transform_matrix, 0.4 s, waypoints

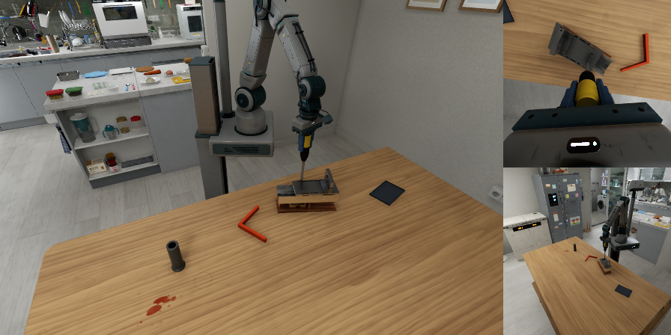R 282 -298 291, 1 0 -100, -76 -65 0, 34. Base. Camera 133 -1153 811, -5 81 -59, 100 5 -2
matrix: 0.654 -0.756 0.005 0.282 -0.756 -0.654 0.000 -0.298 0.003 -0.004 -1.000 0.291; gripper: 0.034
base: 0.000 0.000 0.000

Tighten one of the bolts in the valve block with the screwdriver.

matrix: 0.641 -0.768 0.005 0.282 -0.768 -0.641 -0.001 -0.298 0.004 -0.003 -1.000 0.288; gripper: 0.024
base: 0.000 0.000 0.001
